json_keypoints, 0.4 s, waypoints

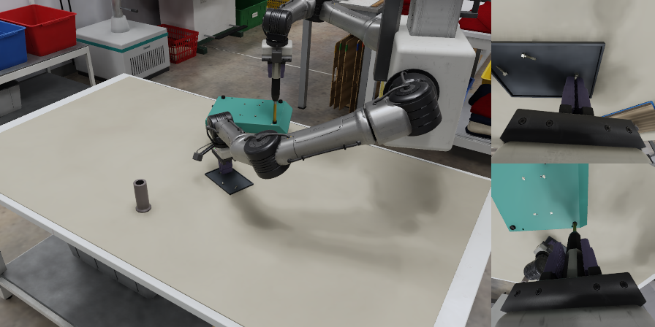R 420 -183 312, 2 -11 -99, -99 -13 0, 28. L 561 -24 16, -6 -4 -100, 61 -79 -1, 2. Base. Camera 228 1299 899, 17 -83 -53, -98 -19 -1
{"right": {"points": [418.5, -169.4, 431.5, 444.0, -179.8, 312.3, 396.5, -186.0, 312.3]}, "left": {"points": [568.6, -19.7, 136.1, 568.1, -33.3, 16.3, 554.4, -15.5, 16.5]}, "base": [0.0, 0.0, 0.000]}

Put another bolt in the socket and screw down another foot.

{"right": {"points": [418.2, -169.3, 427.1, 430.2, -181.6, 308.0, 410.3, -184.2, 307.9]}, "left": {"points": [567.3, -19.4, 155.9, 567.6, -34.3, 36.2, 552.1, -14.0, 36.3]}}
